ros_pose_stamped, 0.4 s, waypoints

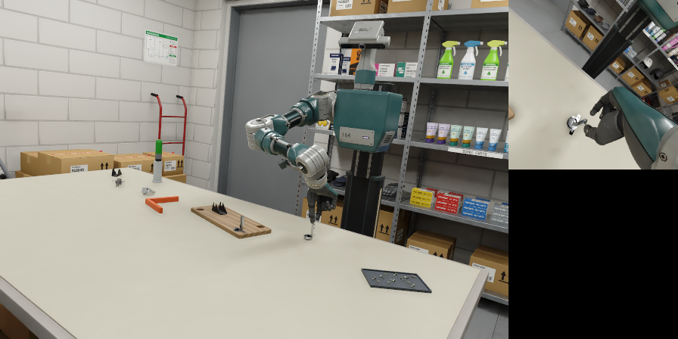R 410 46 75, -2 0 -100, -100 -7 2, 10, tips 15 29 124, 15 65 125, 6 44 75, -10 40 66, -21 39 60. Base. Camera 1480 583 420, -79 -59 -18, -61 79 9
pose: {position: {x: 0.4103, y: 0.0457, z: 0.0747}, orientation: {x: 0.731, y: -0.682, z: -0.007, w: 0.008}}
gripper: {position: 0.0102}
thumb: {thumb_x: 0.0152, thumb_y: 0.0290, thumb_z: 0.1242}
index: {index_x: 0.0152, index_y: 0.0649, index_z: 0.1251}
middle: {middle_x: 0.0061, middle_y: 0.0435, middle_z: 0.0745}
ring: {ring_x: -0.0100, ring_y: 0.0401, ring_z: 0.0656}
little: {little_x: -0.0212, little_y: 0.0391, little_z: 0.0596}
base: {forward: 0.0000, left: 0.0000, turn_left: 0.000}

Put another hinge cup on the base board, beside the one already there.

pose: {position: {x: 0.4104, y: 0.0437, z: 0.0446}, orientation: {x: 0.732, y: -0.682, z: -0.007, w: 0.007}}
gripper: {position: 0.0098}
thumb: {thumb_x: 0.0153, thumb_y: 0.0291, thumb_z: 0.1242}
index: {index_x: 0.0151, index_y: 0.0650, index_z: 0.1251}
middle: {middle_x: 0.0061, middle_y: 0.0435, middle_z: 0.0746}
ring: {ring_x: -0.0100, ring_y: 0.0401, ring_z: 0.0657}
little: {little_x: -0.0211, little_y: 0.0392, little_z: 0.0588}
base: {forward: 0.0000, left: -0.0002, turn_left: 0.000}
